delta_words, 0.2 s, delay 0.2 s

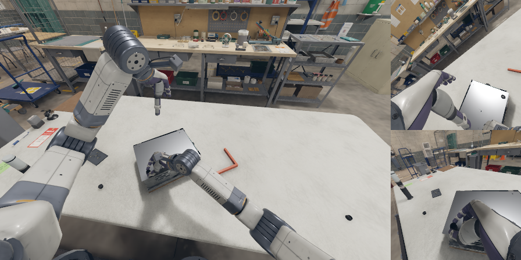R -199 557 321, -64 73 -26, -36 2 93, 6, tips 16 31 124, 16 61 126, 6 44 67, -10 41 59, -21 41 54. L -117 286 440, 0 100 0, -15 0 -99, 96, tips 15 12 123, 21 -106 124, 4 -106 125, -13 -107 122, -28 -104 102. Base. Camera 1466, 0 70 72, 100 0 0

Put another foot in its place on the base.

R left 11 down 2 away 2 tipleft 2 close 6t501505499i500496499m500500500r500500500l500500500 L right 0 B500500500
